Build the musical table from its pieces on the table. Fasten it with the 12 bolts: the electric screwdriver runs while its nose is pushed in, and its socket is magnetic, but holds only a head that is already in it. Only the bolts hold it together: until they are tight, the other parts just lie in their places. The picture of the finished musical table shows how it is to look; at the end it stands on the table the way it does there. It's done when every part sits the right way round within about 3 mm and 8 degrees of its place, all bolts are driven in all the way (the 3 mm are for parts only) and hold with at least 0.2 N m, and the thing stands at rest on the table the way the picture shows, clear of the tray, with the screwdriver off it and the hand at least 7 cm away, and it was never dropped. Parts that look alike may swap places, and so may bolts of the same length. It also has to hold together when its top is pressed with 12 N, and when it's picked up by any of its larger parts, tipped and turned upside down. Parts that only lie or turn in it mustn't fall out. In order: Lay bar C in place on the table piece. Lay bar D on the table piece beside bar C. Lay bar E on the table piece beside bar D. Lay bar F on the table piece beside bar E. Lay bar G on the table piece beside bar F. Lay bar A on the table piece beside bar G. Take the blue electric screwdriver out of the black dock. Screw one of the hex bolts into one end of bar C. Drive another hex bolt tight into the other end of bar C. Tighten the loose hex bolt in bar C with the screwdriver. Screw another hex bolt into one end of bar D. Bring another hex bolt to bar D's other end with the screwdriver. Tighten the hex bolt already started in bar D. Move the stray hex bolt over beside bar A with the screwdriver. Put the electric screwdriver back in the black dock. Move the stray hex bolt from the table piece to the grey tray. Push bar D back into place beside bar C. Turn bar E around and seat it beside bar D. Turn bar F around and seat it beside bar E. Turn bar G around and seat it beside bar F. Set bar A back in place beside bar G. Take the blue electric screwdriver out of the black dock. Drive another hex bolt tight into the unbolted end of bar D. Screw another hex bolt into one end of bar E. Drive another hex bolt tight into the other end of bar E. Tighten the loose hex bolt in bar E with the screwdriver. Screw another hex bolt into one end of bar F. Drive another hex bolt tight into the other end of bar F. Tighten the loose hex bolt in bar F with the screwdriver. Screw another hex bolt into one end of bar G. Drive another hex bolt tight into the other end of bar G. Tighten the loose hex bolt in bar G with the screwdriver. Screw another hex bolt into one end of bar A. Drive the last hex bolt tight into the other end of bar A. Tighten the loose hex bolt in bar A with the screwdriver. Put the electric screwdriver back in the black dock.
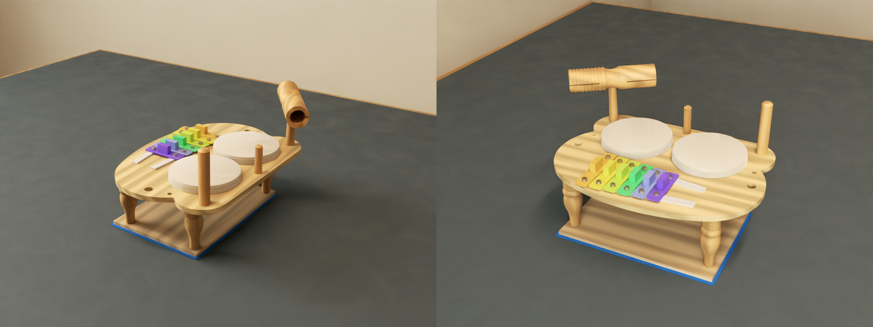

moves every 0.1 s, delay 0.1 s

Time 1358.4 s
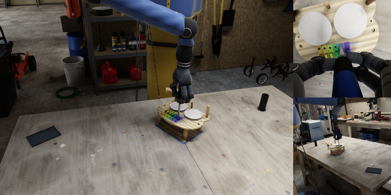C530 R540652506497600494544496410009t500482657i515515659m485513659e445525530

hold
hold
hold
Ri500486492
hold
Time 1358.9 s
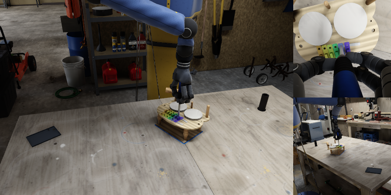C530 R540652506497600494544496410009t500482657i515515659m485513659e445525530

hold
hold
hold
hold
hold
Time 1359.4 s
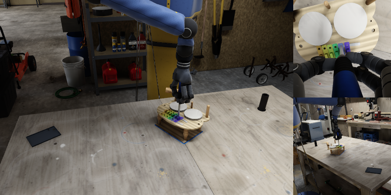C530 R540652506497600494544496410009t500482657i515515659m485513659e445525530

R501502501
R501503501
hold
R501503501
hold
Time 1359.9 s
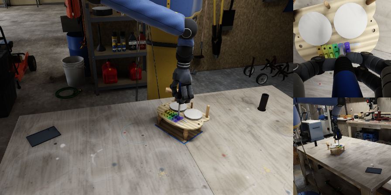C530 R540652506497600494544496410009t500482657i515515659m485513659e445525530

hold
R501503501
hold
R501503501
hold
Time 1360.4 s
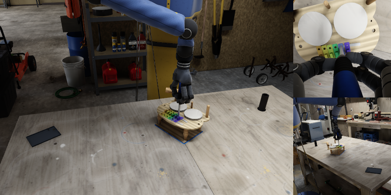C530 R540652506496600494544496410009t500482657i515515659m485513659e446526530

R501503501
hold
hold
R501503501
hold
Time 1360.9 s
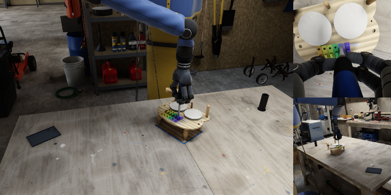C530 R540652506497600494544496410010t500482657i515515659m485513659e446526530

hold
R500504501
hold
hold
R501503501
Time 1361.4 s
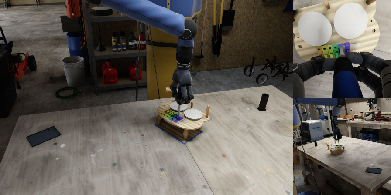C530 R540653506497600494544496410010t500482657i515515659m485513659e445526530

hold
hold
hold
R501502502
R501500504
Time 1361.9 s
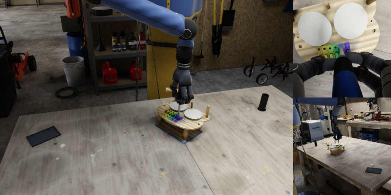C530 R540652506497600494544496410010t500482657i515515659m485513659e445526530

R502500505
R502500506
R501499505
R501498503
R501498502
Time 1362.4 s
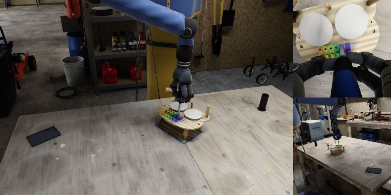C530 R540652507496600493544495410010t500482657i515515659m485513659e445525530

Ri500485492
R501496502
R501495502
R501495502t500517490i500482492m500489496
hold
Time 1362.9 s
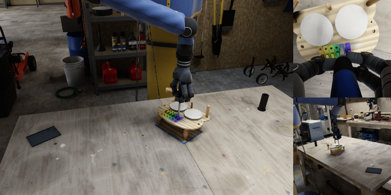C530 R540651507496600494544496410010t500482657i515515659m485513659e445525530

hold
hold
Ri500483490
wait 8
Ri500482490
hold
hold
hold
R501495501
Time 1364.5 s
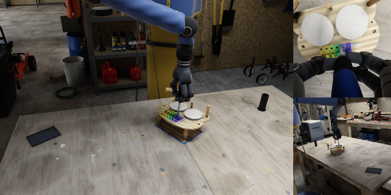C530 R540651507496600494544496410009t500482658i515515660m485512660e445525530

R499490500500500499500
R495487497
R490488491501499498500
R485491486501499497500
R481496482501500497500
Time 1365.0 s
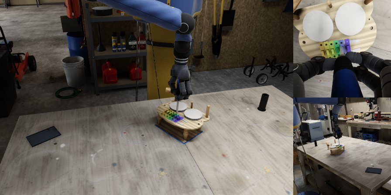C530 R535646503499600495544496410009t500482658i515515660m485512660e438522531

R486502486e486500503
R494507493
R500507499
R501504501
R501502501
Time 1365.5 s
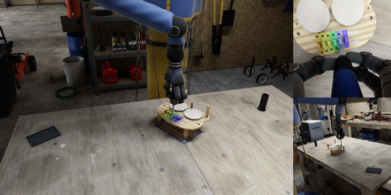C530 R531649499501600496544496410009t500482658i515515660m485512660e435524532

hold
hold
hold
hold
hold
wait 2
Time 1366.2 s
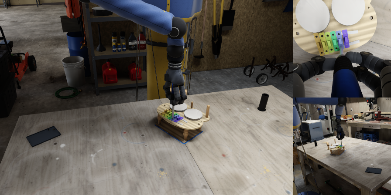C530 R531650499501600495544495410009t500482658i515515660m485512660e435524532

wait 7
R501499501
R501501500
R502503500
R502503500
R501503500
R501504501
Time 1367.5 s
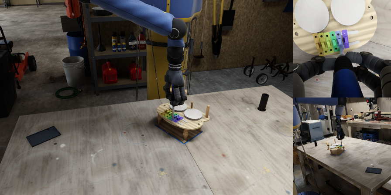C530 R531651499501600495544495410009t500482657i515515660m485512660e435525532

hold
hold
R500502500500500500500
R500502501m500490496
R501502501
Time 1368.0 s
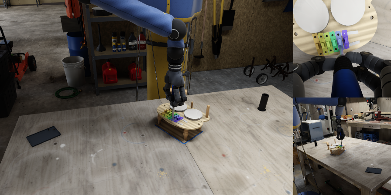C530 R531651499501600495544495410009t500482657i515515660m485512660e435525532

R501503501
hold
Ri500482489
hold
R501503501
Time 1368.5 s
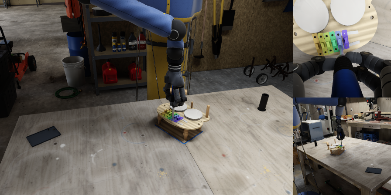C530 R531652499501600495544495410009t500482657i515515660m485512660e435526532

hold
hold
hold
Ri500483490
Ri500482490
